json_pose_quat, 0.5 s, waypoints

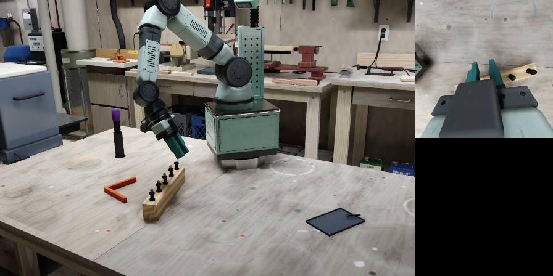R 277 -285 168, 27 44 -86, 84 -54 -1, 26. Camera 1540 -449 627, -93 19 -31, 21 98 -3
{"arm": {"position": [0.277, -0.285, 0.168], "rotation": [0.133, -0.848, -0.458, -0.230], "gripper": 0.026}}

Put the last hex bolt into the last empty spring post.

{"arm": {"position": [0.321, -0.247, 0.174], "rotation": [0.061, -0.930, -0.328, -0.154], "gripper": 0.030}}
